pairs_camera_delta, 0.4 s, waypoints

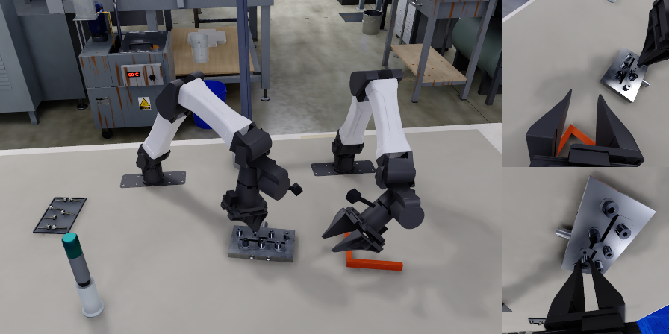R 11 151 1162, -17 85 49, 43 52 -74, 15. L 188 174 1060, -70 69 17, -34 -53 78, 45. Camera 847, -1 -81 -58

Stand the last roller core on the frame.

R: position x=+0 y=+2 z=+2 rotation rx=+0.1 ry=-0.1 rz=+0.1 grip=-4 | L: position x=+0 y=+0 z=+0
